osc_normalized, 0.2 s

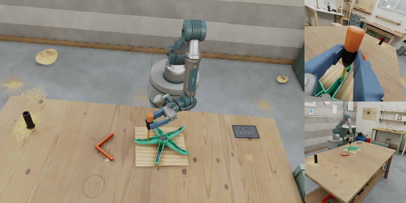R 529 -152 179, 48 -84 -25, -87 -50 0, 31. Base. Camera 1503 -129 1283, -71 -1 -70, -6 100 6

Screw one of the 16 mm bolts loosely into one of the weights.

[0.001, 0.003, -0.008, 0.000, 0.000, 0.000, 0.51, 0.000, 0.000, 0.000]
